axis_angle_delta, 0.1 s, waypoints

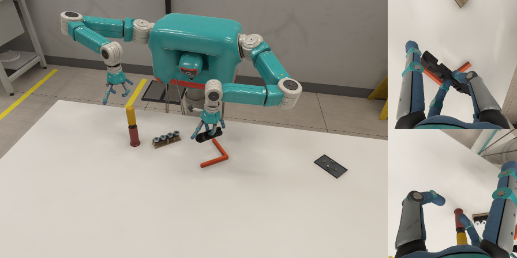R 339 -279 930, 0 0 -100, 21 98 0, 38, tips 0 -26 111, 96 0 109, 0 26 111, -96 0 108. L 398 167 866, -4 -4 -100, -70 -71 5, 1, tips 0 7 123, 81 0 120, 0 -7 123, -75 0 122. Base. Camera 1302 339 1649, -74 -20 -64, -27 96 2

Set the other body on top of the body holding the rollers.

right position: 0.0 0.1 -0.1; gripper: 3.8; thumb: 0.0 0.0 0.0; index: -0.1 0.0 0.0; middle: 0.0 0.0 0.0; ring: 0.1 0.0 0.1
left position: 0.4 -5.1 0.0; rotation: -0.59 0.51 0.62 3.7; gripper: 0.0; thumb: 0.0 -0.8 -0.5; index: 0.4 0.0 -0.2; middle: 0.0 1.4 -0.8; ring: 0.0 0.0 0.0
base: 0.0 0.0 0.0
